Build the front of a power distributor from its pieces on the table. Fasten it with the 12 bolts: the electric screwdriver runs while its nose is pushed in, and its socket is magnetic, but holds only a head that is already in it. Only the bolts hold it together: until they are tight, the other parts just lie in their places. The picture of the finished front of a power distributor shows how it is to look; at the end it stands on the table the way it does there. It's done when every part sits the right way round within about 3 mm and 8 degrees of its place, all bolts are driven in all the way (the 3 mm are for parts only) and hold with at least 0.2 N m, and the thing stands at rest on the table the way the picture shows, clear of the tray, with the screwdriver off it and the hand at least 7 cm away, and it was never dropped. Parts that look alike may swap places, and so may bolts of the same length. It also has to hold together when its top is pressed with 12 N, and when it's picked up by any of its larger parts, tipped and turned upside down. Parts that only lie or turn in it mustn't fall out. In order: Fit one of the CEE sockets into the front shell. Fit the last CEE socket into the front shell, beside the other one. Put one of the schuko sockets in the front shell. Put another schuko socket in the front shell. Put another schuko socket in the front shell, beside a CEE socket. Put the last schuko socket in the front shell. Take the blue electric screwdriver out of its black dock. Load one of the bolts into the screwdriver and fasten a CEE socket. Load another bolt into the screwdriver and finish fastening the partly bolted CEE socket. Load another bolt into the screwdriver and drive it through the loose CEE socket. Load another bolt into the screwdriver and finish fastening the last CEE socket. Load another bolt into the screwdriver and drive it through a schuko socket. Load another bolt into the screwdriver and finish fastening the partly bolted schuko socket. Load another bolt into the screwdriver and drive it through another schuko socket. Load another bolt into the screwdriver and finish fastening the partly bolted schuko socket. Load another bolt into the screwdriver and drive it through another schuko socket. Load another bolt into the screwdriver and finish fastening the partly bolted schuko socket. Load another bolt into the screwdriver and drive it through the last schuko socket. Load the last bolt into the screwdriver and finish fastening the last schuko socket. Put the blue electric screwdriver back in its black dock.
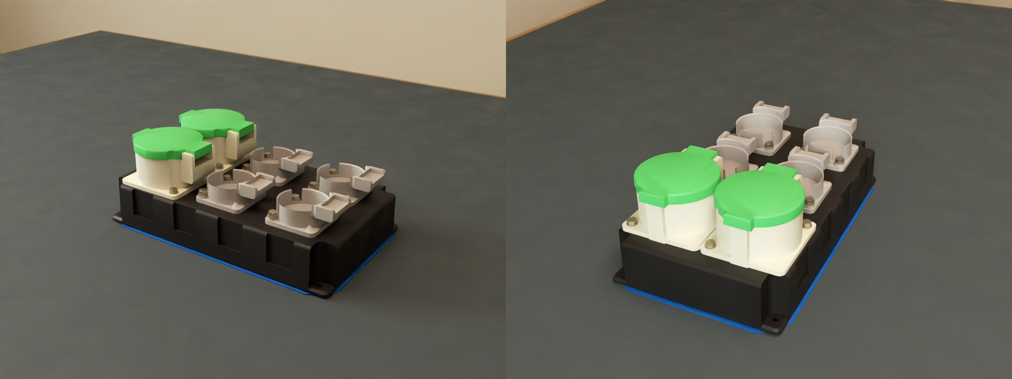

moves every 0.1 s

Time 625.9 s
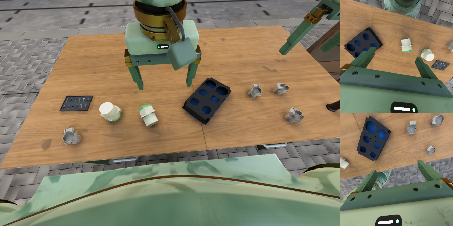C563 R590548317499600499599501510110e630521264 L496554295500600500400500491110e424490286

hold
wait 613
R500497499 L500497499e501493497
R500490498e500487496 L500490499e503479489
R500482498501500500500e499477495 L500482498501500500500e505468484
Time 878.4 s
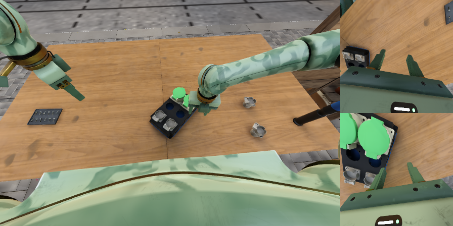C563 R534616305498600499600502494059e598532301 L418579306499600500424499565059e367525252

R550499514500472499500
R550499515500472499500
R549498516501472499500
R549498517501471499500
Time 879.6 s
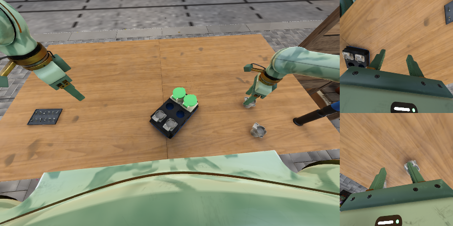C563 R598616326499600498539502592059e630535267 L418579306499600500424499565059e367525252

R545505514501474500500e502499495
R537510513501478500500
R525516509501484499500
R514519504500491499500
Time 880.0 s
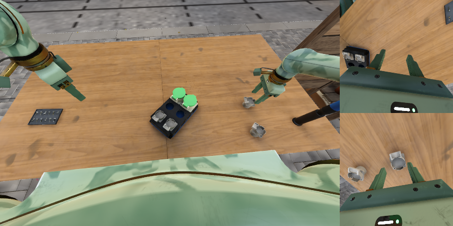C563 R611622330499600499512501599059e630536267 L418580306499600500424499565059e367525252

R505515502500496499500
R501509500
hold
hold
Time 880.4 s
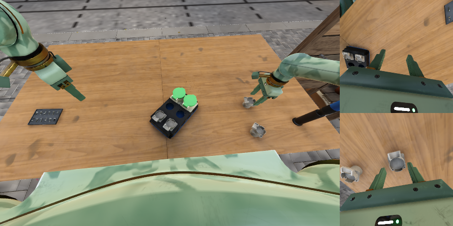C563 R612625331499600499510501599059e629537268 L418579306499600500424499565059e367525252

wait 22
R500500500
R499501501
R499502502500499500500
R499504501
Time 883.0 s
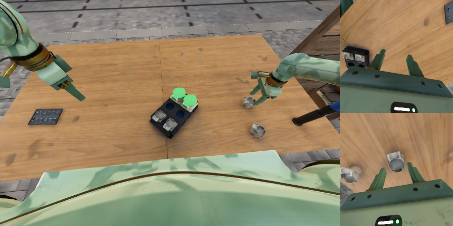C563 R612626331500600499510501600059e629538269 L418579306499600500424499565059e367525252

R500505500
R500505500
R500505500
R500505500
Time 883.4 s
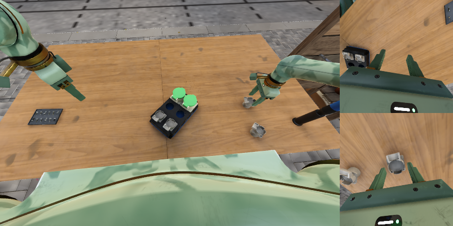C563 R612628331499600499509501600059e628538270 L418579306499600500424499565059e367525252

R500505500
R500505500
R500505500
R501505500
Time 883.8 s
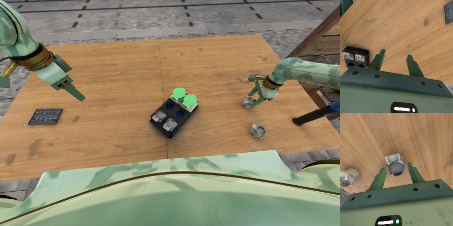C563 R612630332499600499509501600059e628539270 L418579306499600500424499565059e367525252

R501504500
R500504499
R499503499
hold
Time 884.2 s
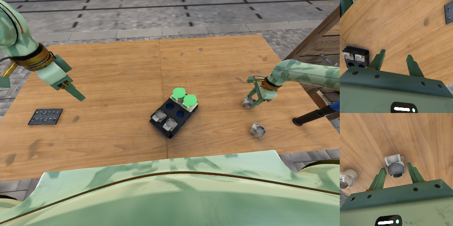C563 R612632332499600499509501600059e627540271 L418579306499600500424499565059e367525252

R500500500
R500500500501500500460
R500500500501500500460
R500499499500500500460
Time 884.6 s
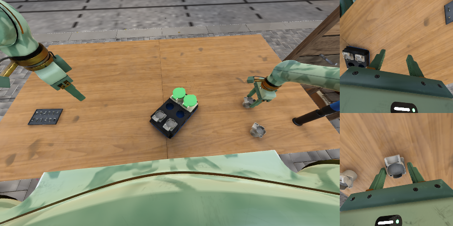C563 R612632332499600500509500600059e628540271 L418579306499600500424499565059e367525252

hold
hold
R500500500500500500460
R500500500500500500490
R500500500500500500490
R500500500500500500490
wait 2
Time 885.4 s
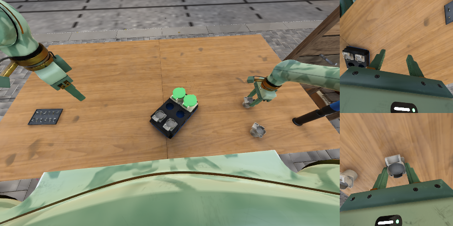C563 R612632332499600499509501600046e627540271 L418580306499600500424499565059e367525252

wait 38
R500496499
R500490499
R499477500500499500500
R497463499500498500500
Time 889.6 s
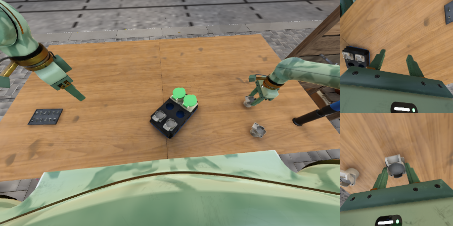C563 R612630331500600499509501600046e629539269 L417579306499600500424499565059e367525252

R492454497500496501500
R485451495499492501500
R476454494498488501500
R468459494498486501500
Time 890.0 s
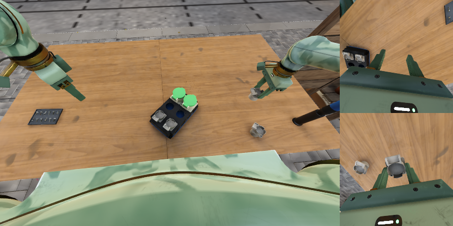C563 R606609330499600499498501600046e631534265 L417579306499600500424499565059e367525252

R460468493498485502500e497489507
R453478492499486502500
R449487490499487502500
R446492488499488502500
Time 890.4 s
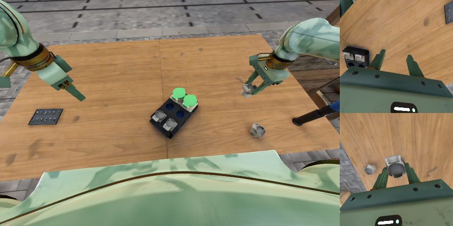C563 R587599327497600497478502598046e629531269 L418580306499600500424499565059e367525253

R445495488499489502500
R447498487499490502500
R448499488499490502500e482495527
R448498490499490502500
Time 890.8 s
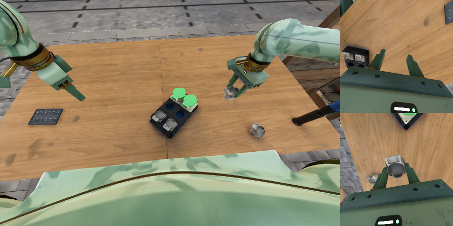C563 R565598321496600495463503593046e623529279 L418579306499600500424499565059e367525252

R447497491499490501500
R446497489500490502500
R447500488500490502500
R446503488500489502500
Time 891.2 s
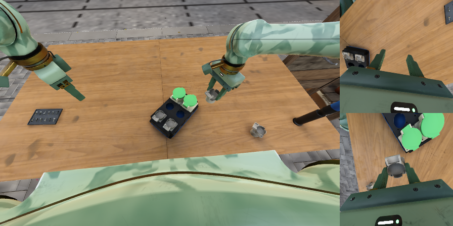C563 R543597317495600494450503587046e611528292 L418579306499600500424499565059e367525252

R446507489499487502500
R448511489499485503500
R454518489500484504500e464513521
R462525492500484504500
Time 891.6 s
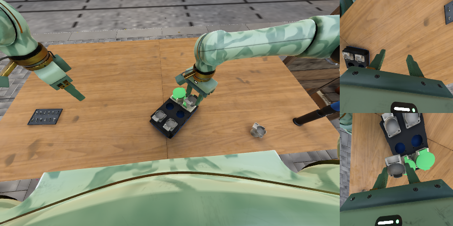C563 R521602312494599491433502574046e594531303 L418579306499600500424499565059e367525252

R473530495500487503500
R484533498500492502500
R493529499501496501500
R499520500
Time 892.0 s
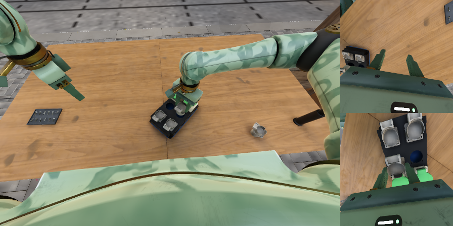C563 R513613311493599490424501565046e587540306 L418579306499600500424499565059e367525252

R501511500
hold
hold
hold
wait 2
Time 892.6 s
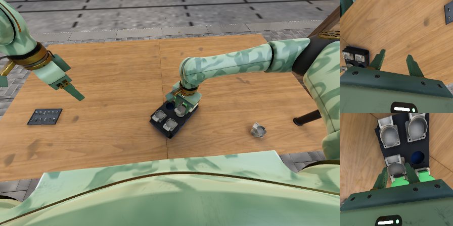C563 R513617311492599491423500564046e586542306 L418579306499600500424499565059e367525252

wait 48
R500501499
R501503500499499500500
R501504500
R500504500
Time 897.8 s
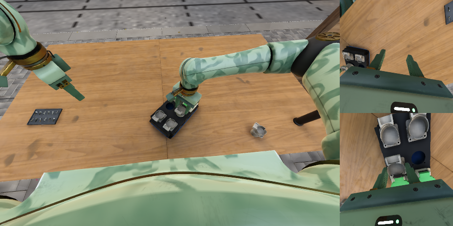C563 R513618311492599490423501564046e586543305 L418579306499600500424499565059e367525252

R500504499
R500503499
R500502500
R501501501
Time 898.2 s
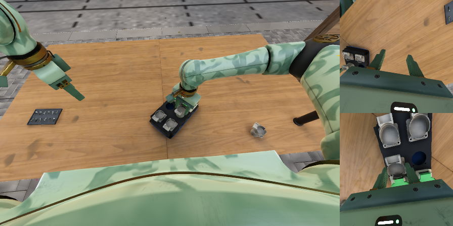C563 R513620311492599490423501564046e586544305 L418579306499600500424499565059e367525252

R502501502
R502501502
R501502501501500498500
R501503501503500497500
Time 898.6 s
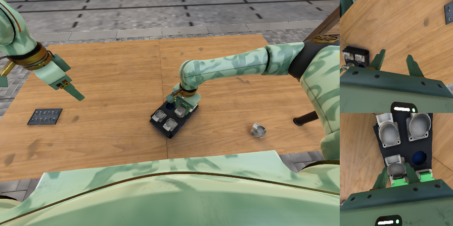C563 R513621311493599490423501564046e586544306 L418579306499600500424499565059e367525252

R500503500505500496500
R500503499505500496500
R499504499505500496500
R499505499504500497500
